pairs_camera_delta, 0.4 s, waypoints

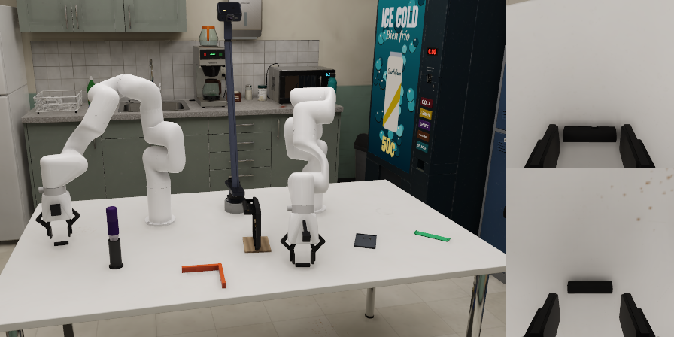R -704 229 1802, 0 96 29, 96 -8 28, 56. L 168 298 1660, 0 100 0, -100 0 -2, 56. Camera 785, 0 -96 -28

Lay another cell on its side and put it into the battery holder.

R: rotation rx=-0.1 ry=-0.2 rz=+0.0 | L: position x=+0 y=+0 z=+0 grip=-12
